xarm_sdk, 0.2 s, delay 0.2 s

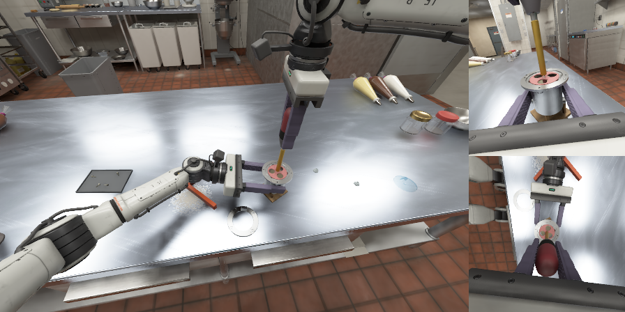R 489 -127 223, 0 0 -100, 100 -4 0, 36. L 489 -136 58, 0 -98 -18, -100 0 0, 66. Base. Head 0 45. Camera 151 0 499, 71 0 -71, 0 -100 0
right.set_servo_cartesian([489.3, -126.6, 222.9, 179.9, 0.0, 87.9])
right.set_gripper_position(237)
left.set_servo_cartesian([489.5, -135.6, 57.9, 179.7, -79.9, -89.8])
left.set_gripper_position(437)
base.move(0.0, 0.0, 0.0)
head.move(-0.1, 45.0)

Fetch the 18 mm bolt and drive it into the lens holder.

right.set_servo_cartesian([489.4, -126.6, 216.7, 180.0, -0.1, 87.9])
right.set_gripper_position(170)
left.set_gripper_position(371)
head.move(0.0, 45.0)
